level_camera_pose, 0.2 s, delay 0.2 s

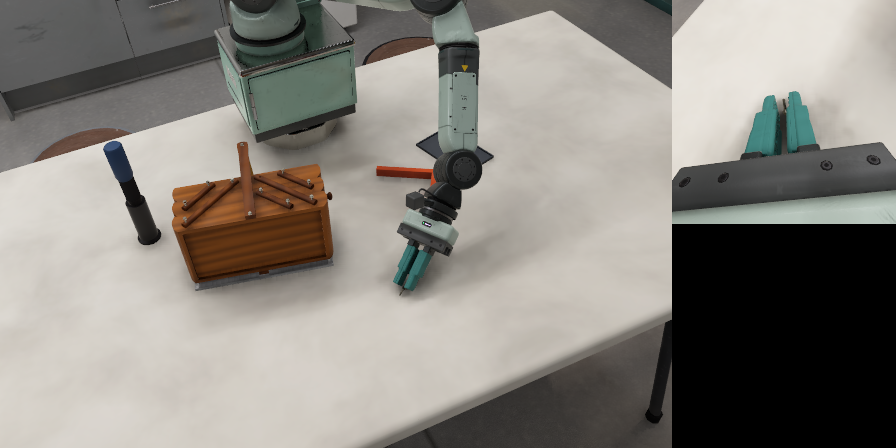R 57 902 750, -47 57 -67, -81 1 58, 12. Camera 920, -5 70 71, 100 8 0
R514725437453557433419501558012

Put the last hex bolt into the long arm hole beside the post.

R514720437453557433419501558026
